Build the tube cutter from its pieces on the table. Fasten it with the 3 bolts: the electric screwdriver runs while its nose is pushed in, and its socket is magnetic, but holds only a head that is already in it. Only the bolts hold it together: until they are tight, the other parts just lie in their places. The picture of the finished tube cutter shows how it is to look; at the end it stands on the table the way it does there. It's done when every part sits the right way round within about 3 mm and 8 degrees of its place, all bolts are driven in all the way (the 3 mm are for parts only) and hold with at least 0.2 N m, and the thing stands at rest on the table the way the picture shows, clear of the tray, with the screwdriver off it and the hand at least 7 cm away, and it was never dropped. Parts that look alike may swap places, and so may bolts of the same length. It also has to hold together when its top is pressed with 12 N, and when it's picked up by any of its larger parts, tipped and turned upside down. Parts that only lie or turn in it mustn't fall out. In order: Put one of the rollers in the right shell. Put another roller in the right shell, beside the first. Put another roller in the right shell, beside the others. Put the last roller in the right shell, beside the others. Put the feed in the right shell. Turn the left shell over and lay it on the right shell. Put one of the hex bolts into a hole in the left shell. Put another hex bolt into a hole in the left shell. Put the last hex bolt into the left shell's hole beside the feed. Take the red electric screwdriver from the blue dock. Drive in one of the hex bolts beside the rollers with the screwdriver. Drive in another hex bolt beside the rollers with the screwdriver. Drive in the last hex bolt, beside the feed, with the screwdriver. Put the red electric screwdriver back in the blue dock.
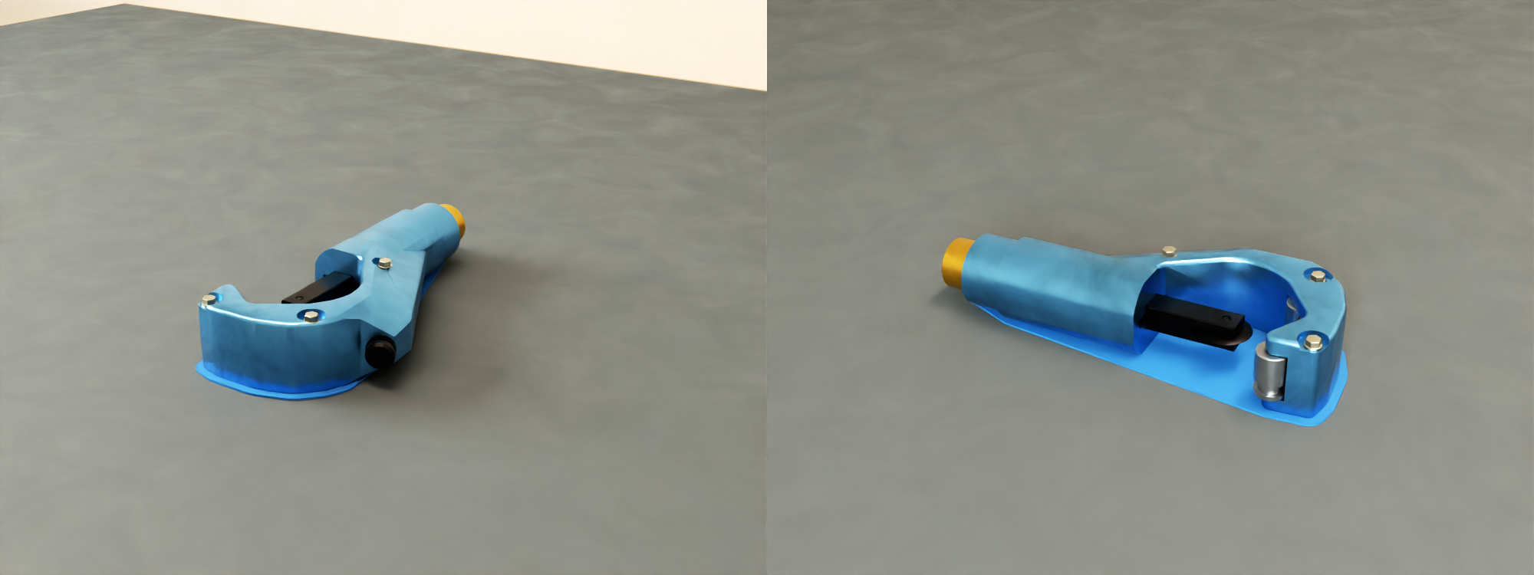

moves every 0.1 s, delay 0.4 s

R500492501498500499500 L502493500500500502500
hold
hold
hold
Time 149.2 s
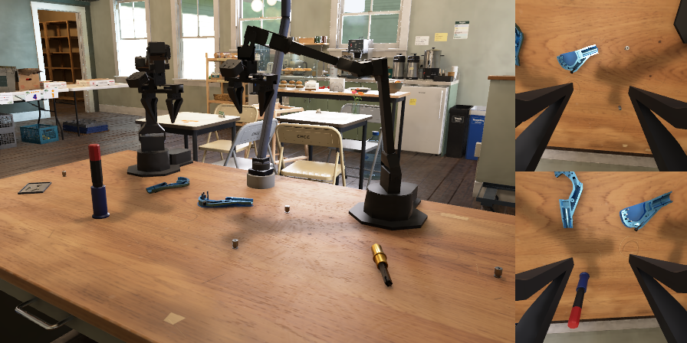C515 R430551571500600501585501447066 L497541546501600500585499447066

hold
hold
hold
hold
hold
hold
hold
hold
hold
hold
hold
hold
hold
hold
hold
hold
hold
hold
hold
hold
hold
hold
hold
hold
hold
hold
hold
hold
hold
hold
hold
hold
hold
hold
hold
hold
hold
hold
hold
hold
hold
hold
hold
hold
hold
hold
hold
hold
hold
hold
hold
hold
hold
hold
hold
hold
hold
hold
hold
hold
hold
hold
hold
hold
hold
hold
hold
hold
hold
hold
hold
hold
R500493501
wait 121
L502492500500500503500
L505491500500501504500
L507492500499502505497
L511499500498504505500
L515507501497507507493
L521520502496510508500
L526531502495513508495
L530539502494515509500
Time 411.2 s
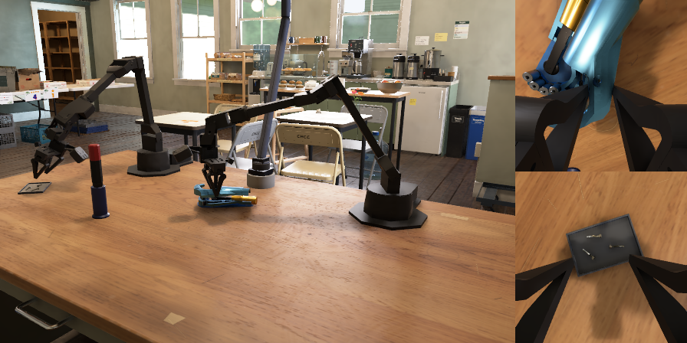C515 R316602604455589504507499600066 L471601549503600494531493405027

hold
hold
hold
hold
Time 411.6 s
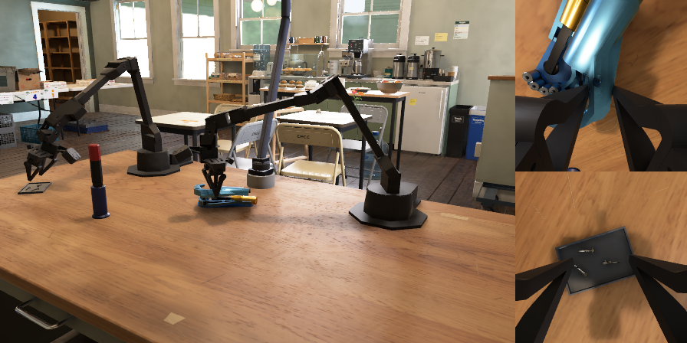C515 R311604606458591505507498600066 L471601549503600494531493405027

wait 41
L498489502500500503500
L497480503500500505500
L497476507500500506500
L497476513
L498477518
L499478521
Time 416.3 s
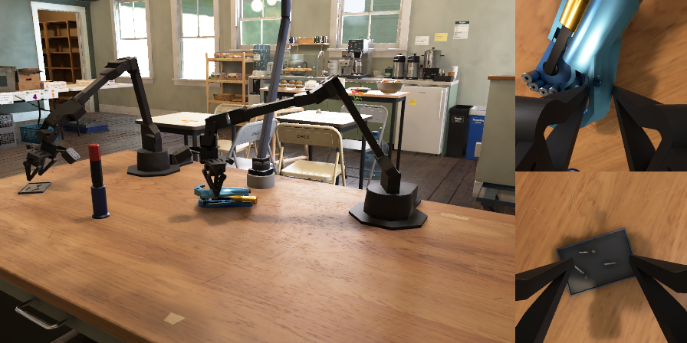C515 R310604606458591505507498600066 L471601549503600494531493405027

L500485520500500505500
L500497516500500503500
L500503511500500502500
L500506507500500501500
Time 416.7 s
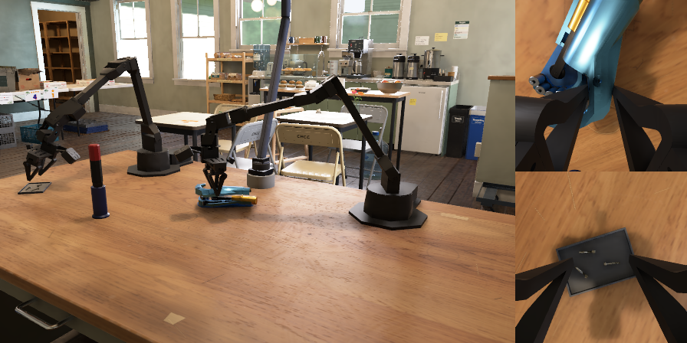C515 R310604606458591505507498600066 L471601551503600493531493405027

L500507504
L500507503
L500505502
L500503502
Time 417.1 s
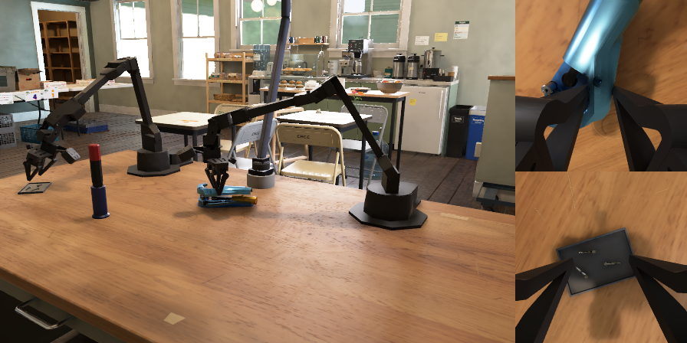C515 R310604606458591505507498600066 L472603557502600493531493405027

L499502502
L499501501
L499501501
L500501501
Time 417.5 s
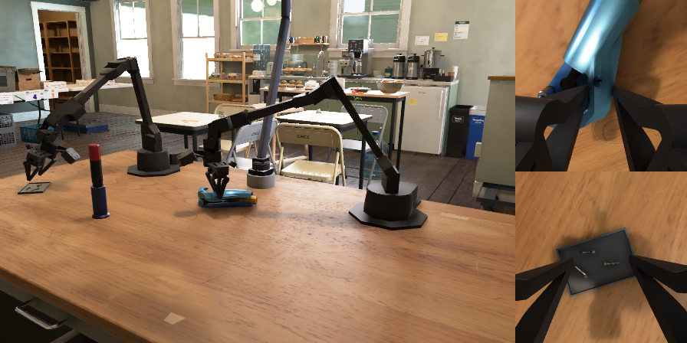C515 R310604606458591505507498600066 L472606557503600493531493405027

L500501501
hold
hold
L500499500
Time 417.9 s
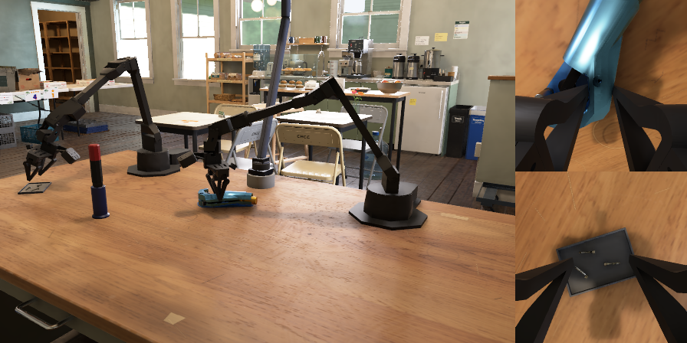C515 R310604606458591505507498600066 L472607558503600493531493405027

L500500500
L500500500
L500500500
L500500500
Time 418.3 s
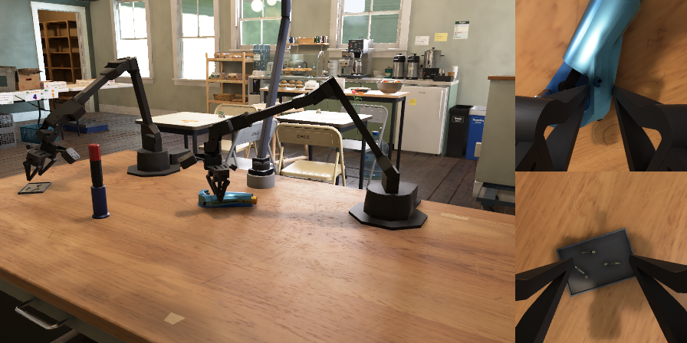C515 R310604606458591505507498600066 L473608558503600493531493405027

L500500500
hold
hold
hold
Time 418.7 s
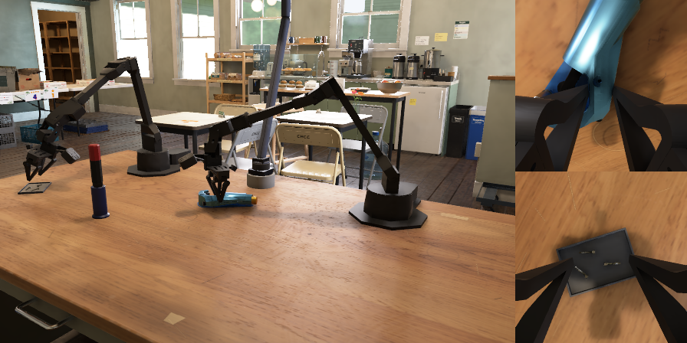C515 R310604606458590505507498600066 L473608558502600493531493405027

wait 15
L500499500500500500514
L500499500500500500507
hold
hold
L500498500
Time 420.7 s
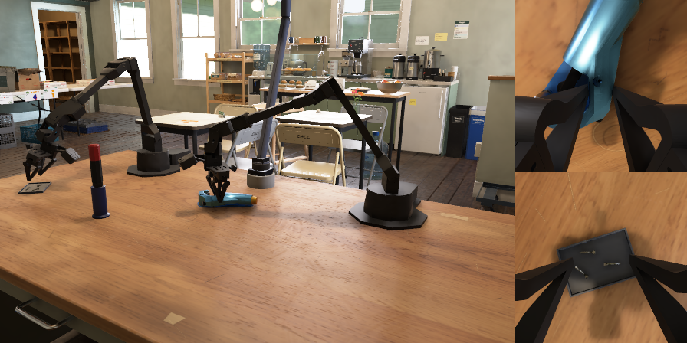C515 R310604606458590505507498600066 L472609558502600493531493405027

hold
hold
hold
hold
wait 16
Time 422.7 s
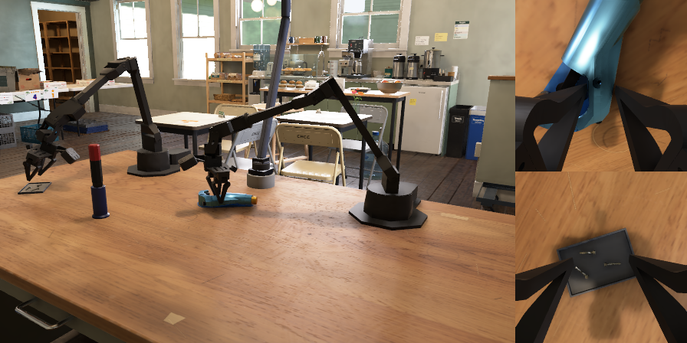C515 R310604606458590505507498600066 L473609558503600493531493405034

hold
hold
hold
hold
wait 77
